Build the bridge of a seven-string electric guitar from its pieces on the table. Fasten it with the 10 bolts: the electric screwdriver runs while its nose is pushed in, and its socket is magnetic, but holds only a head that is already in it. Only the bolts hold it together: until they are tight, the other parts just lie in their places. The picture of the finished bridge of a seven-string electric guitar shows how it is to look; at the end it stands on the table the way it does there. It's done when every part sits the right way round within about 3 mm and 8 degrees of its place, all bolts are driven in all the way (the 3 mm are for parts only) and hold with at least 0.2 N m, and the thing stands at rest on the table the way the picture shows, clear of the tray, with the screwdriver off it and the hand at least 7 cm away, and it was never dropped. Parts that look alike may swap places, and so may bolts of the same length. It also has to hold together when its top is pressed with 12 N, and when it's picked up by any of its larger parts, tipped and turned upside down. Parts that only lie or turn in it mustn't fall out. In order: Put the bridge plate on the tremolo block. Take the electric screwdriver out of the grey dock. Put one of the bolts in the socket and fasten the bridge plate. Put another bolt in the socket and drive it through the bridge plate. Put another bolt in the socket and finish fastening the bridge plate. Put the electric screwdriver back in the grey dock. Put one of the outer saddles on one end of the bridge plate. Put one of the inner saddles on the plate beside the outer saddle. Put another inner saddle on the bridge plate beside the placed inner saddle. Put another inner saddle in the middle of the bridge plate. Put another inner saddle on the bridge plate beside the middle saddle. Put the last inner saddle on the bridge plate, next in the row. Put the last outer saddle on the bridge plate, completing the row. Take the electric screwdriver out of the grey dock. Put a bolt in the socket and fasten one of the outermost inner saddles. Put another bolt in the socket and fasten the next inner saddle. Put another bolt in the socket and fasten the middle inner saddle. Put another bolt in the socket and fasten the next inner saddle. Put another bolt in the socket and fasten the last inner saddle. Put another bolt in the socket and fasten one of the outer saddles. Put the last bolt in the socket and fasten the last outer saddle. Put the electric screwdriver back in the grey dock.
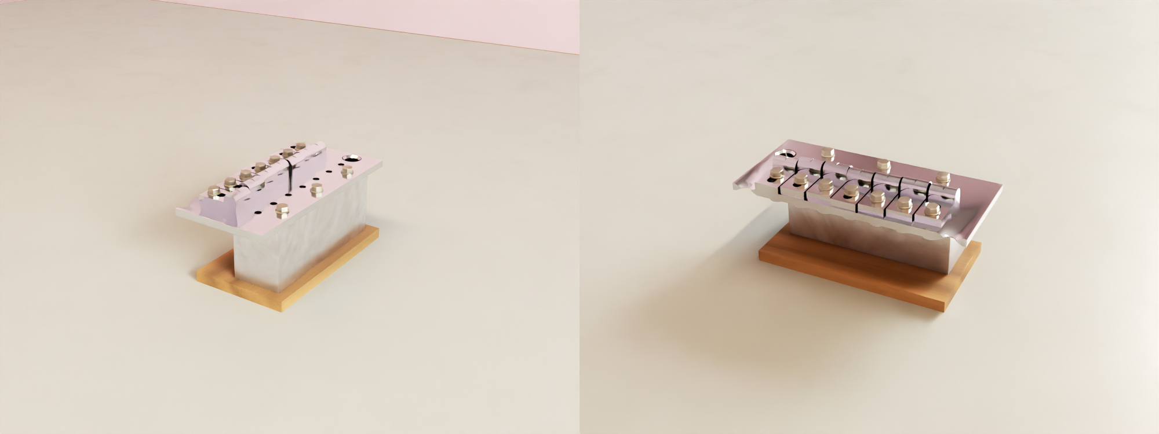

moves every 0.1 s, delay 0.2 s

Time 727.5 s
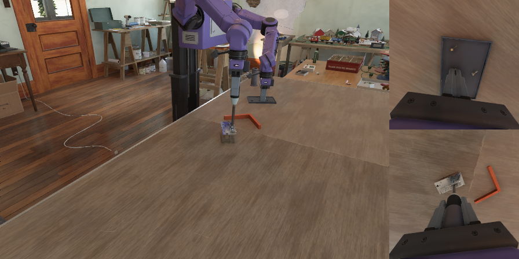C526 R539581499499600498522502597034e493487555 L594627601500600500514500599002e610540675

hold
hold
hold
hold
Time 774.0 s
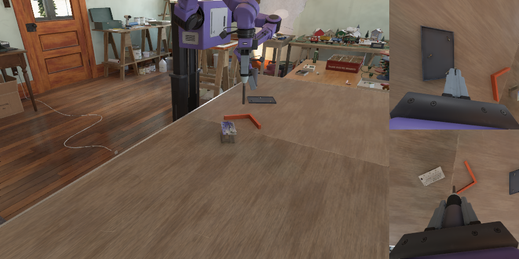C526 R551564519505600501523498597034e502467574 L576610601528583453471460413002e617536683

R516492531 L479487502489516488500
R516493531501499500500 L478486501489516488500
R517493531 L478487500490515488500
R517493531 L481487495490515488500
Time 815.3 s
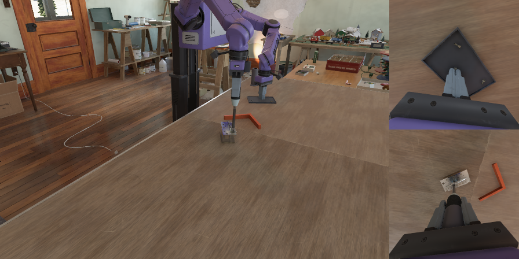C526 R539580492499600498523502597034e504487557 L592627608499600500421499439002e615543684

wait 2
R500501501
R500504501
R500506501
R499507500
R499506500
hold
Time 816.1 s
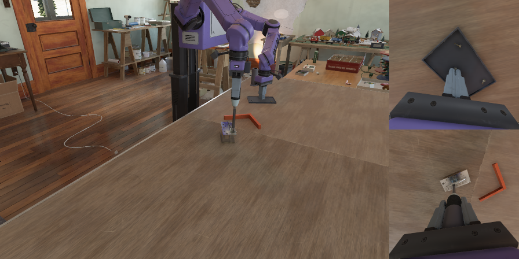C526 R539580492499600498523502597034e504487557 L592627609499600500421499439002e615543684

R500505500
hold
R500505500
hold
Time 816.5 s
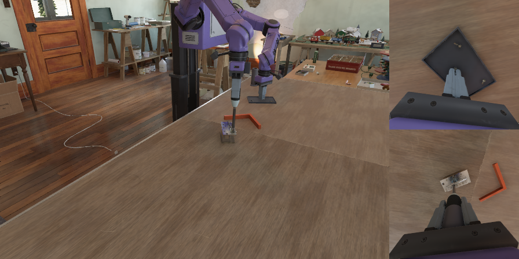C526 R539581492499600498523502597034e504487557 L592627609499600500421499439002e615543684

R499505500
hold
hold
R500505500
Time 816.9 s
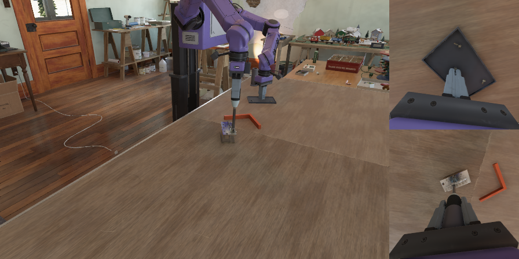C526 R539581492499600498523502597034e504488557 L592627609499600500421499439002e615543684

hold
hold
R499505500
hold
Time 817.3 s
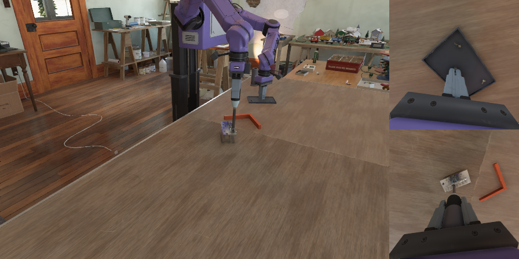C526 R539581492499600498523502597034e504488557 L592627609499600500421499439002e615543684

R499505500
hold
R500505500
hold
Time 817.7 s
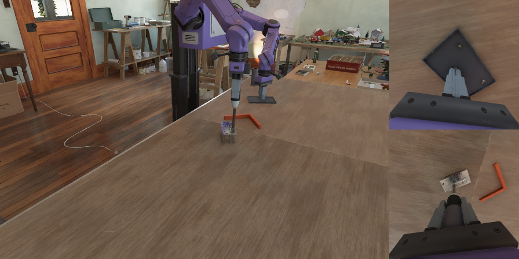C526 R539581492499600498523502597034e504488557 L592627609499600500421499439002e615543684

R500505500
hold
R499506500
hold
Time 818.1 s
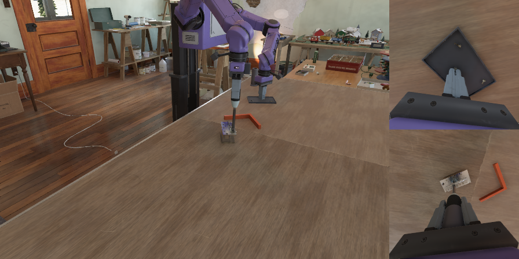C526 R539581492499600498523502597034e504488557 L592627609499600500421499439002e615543684

hold
hold
hold
hold
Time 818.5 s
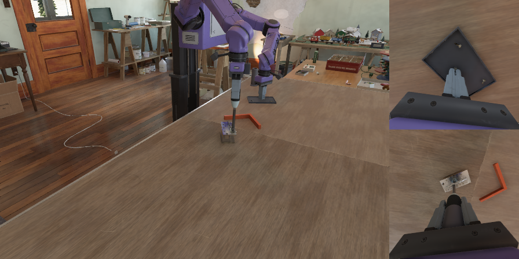C526 R539582492499600498523502597034e504488557 L592627609499600500421499439002e615543684

hold
R500506500
hold
hold
